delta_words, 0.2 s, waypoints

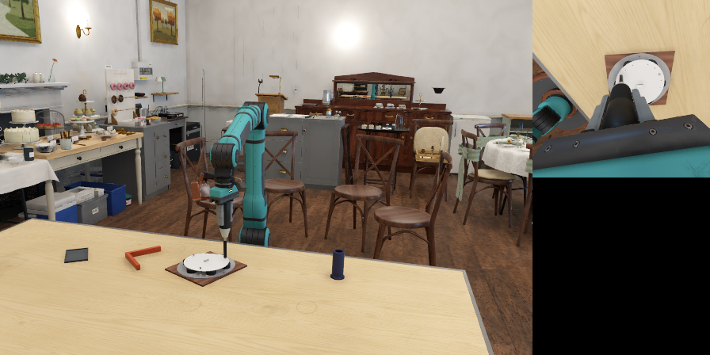R -133 501 1499, 1 100 0, -50 1 -87, 38. Base. Camera 671, 0 23 97, 100 -2 0

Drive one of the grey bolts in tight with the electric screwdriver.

R left 1 away 1 close 10
